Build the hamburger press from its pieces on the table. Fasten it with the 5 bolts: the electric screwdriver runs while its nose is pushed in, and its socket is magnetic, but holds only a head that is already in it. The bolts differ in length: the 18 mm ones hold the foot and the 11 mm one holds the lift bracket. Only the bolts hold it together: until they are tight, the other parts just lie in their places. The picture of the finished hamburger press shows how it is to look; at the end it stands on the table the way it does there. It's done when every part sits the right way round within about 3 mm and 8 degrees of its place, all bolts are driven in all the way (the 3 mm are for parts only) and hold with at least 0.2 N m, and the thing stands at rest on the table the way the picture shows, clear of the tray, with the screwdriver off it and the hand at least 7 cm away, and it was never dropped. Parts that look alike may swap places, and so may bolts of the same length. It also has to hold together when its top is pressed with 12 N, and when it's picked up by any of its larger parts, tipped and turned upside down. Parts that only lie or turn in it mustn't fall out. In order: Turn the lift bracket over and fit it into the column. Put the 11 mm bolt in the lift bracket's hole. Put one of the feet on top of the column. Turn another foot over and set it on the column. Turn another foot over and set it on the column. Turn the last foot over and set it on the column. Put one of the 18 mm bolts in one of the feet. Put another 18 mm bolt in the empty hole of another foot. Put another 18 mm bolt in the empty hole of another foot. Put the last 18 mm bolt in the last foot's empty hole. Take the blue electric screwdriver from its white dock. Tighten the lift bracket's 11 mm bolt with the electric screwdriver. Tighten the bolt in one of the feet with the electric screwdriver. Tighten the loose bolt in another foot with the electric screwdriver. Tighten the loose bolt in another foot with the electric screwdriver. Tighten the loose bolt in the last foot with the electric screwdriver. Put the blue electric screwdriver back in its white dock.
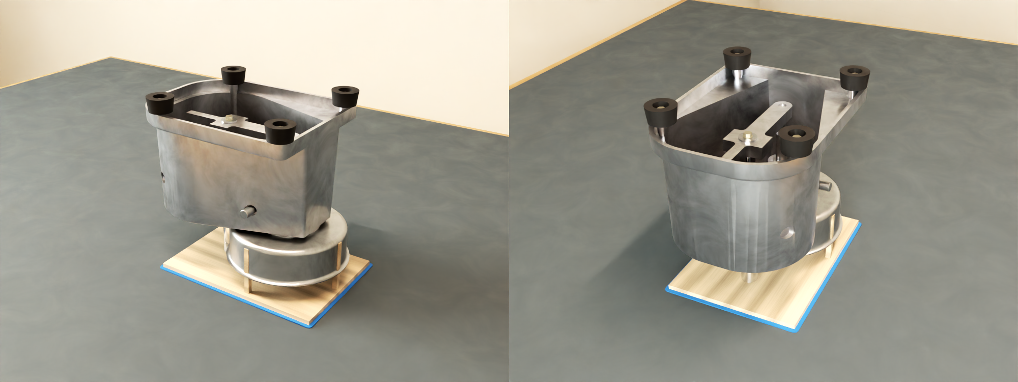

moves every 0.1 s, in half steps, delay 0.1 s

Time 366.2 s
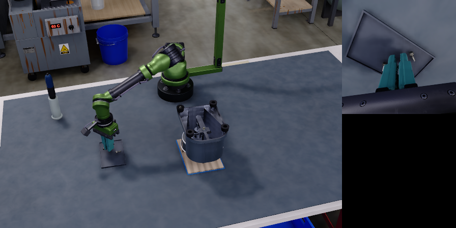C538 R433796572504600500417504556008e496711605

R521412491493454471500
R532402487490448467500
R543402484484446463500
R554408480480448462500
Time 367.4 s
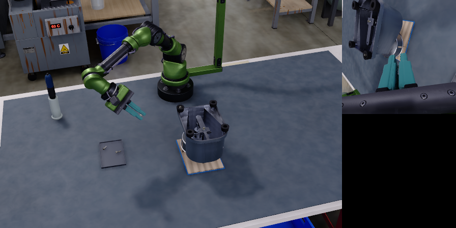C538 R473744557574567496445557440008e477695621

R593458465451468465500
R597464466449472465500
R601474465449476465500
R602486463448478467500
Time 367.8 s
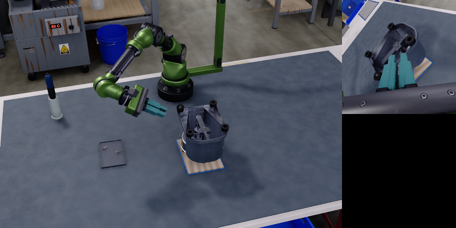C538 R493735549590543494476539411008e478696620

R591502465450484469500
R575516471455488473500
R546528480466492479500
R519534488476496488500
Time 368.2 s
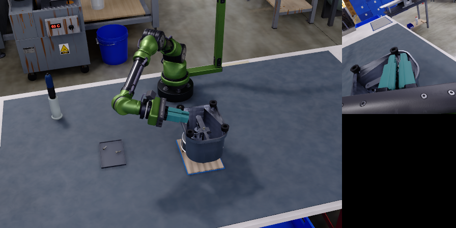C538 R512736542598520495493509401008e480699616

R505528495487500493500
R500520498
hold
hold
